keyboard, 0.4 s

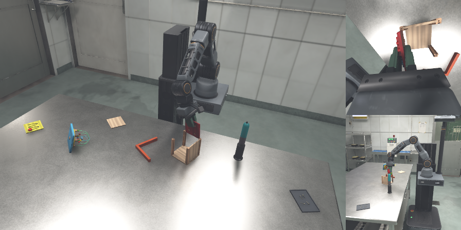R 128 694 1008, 33 93 -14, -66 12 -75, 12. Base. Camera 872, 3 54 84, 100 -5 0

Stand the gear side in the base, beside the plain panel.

> d3 f1 w4 k2 j2 x12
